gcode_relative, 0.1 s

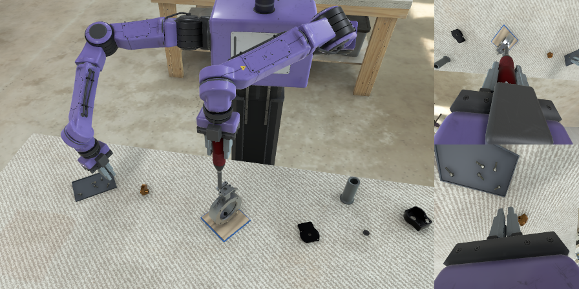R 428 -494 87, -5 21 -98, -87 47 14, 9. L 526 -93 353, 1 -1 -100, -17 -98 0, 35. Camera 1136 -5 1008, -69 -10 -72, -12 99 -3

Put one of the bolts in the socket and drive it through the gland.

T1 G91 G1 X0.6 Y-10.7 Z-5.1 A-1.5 B-0.8 C2.8 S9.5
T2 G91 G1 X0.0 Y0.0 Z0.0 A0.0 B0.0 C0.0 S25.2
